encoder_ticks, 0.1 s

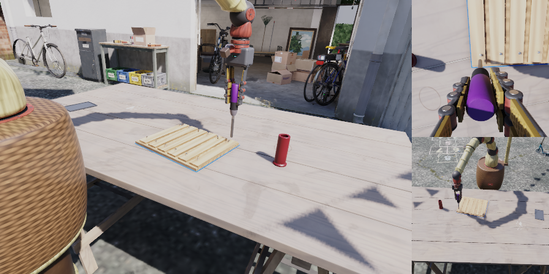R joints 31 35 26 65 0 53 -20, 639 -360 191, 0 0 -100, 20 98 0, 30. Torso joints 260. Base. Camera -214 -667 437, 82 40 -41, 46 -89 4
2398,2444,2348,2792,2050,2652,1826,30,260,0,0,2048

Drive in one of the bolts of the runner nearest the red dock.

2399,2437,2353,2801,2050,2646,1825,0,260,0,0,2048
